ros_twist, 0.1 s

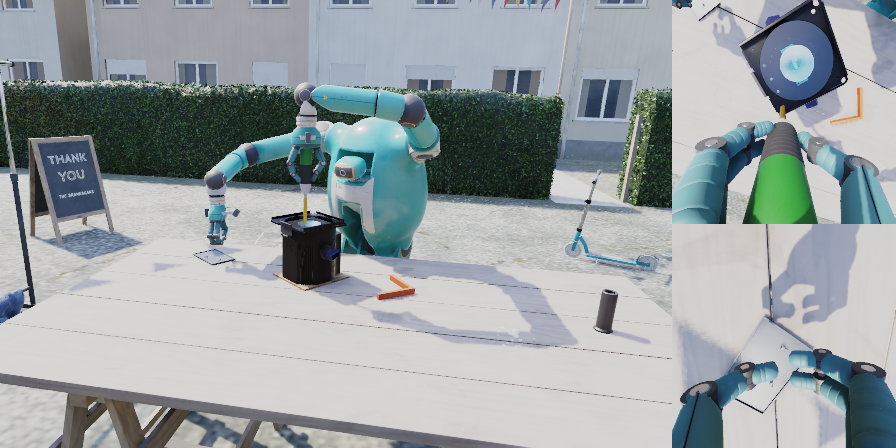R 533 -280 66, 2 8 -100, 85 52 6, 10, tips 0 -14 130, 12 13 131, -12 13 130. L 499 110 359, 1 1 -100, -76 65 0, 26, tips 0 22 144, 12 -19 146, -12 -23 145. Base. Camera 1514 1061 587, -75 -61 -26, -64 77 3

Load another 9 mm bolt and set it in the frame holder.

right_twist: {linear: {x: 0.017, y: -0.017, z: -0.124}, angular: {x: -0.11, y: 0.02, z: 0.22}}
right_gripper: {position: 0.010}
right_thumb: {thumb_x: 0.000, thumb_y: 0.000, thumb_z: 0.000}
right_index: {index_x: 0.000, index_y: 0.000, index_z: 0.000}
right_middle: {middle_x: 0.000, middle_y: 0.000, middle_z: 0.000}
left_twist: {linear: {x: 0.000, y: 0.000, z: 0.000}, angular: {x: 0.00, y: 0.00, z: 0.00}}
left_gripper: {position: 0.011}
left_thumb: {thumb_x: 0.000, thumb_y: 0.000, thumb_z: 0.000}
left_index: {index_x: 0.000, index_y: 0.000, index_z: 0.000}
left_middle: {middle_x: 0.000, middle_y: 0.000, middle_z: 0.000}
cmd_vel: {linear: {x: 0.000, y: 0.000}, angular: {z: 0.00}}
